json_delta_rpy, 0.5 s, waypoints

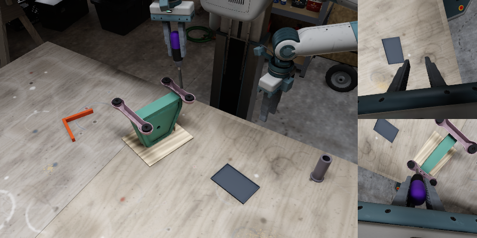R 466 -11 375, 0 12 -99, 23 -97 -12, 33. L 449 326 249, -1 0 -100, -98 22 1, 40. Base. Camera 1258 484 976, -61 -37 -70, -53 85 0

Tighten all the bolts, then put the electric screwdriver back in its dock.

{"right": {"position": {"x": -1.4, "y": 3.0, "z": -0.6}, "rotation": {"roll": -6.9, "pitch": -0.5, "yaw": 0.1}, "grip": 0.18}, "left": {"position": {"x": -0.1, "y": -0.2, "z": 0.1}}, "base": {"forward": 0.0, "left": -0.1, "turn_left": 0.0}}
